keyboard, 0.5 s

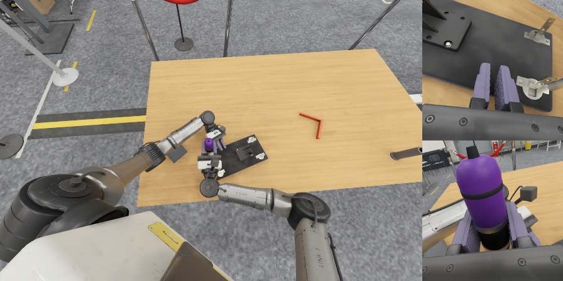R -9 574 203, -4 -3 100, 100 0 4, 36. L 58 719 245, 48 45 -75, -84 0 -54, 11. Base. Head 34 68. Camera 1514, 0 93 37, 100 0 0

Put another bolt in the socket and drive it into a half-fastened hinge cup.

R> x36 L> d1 r3
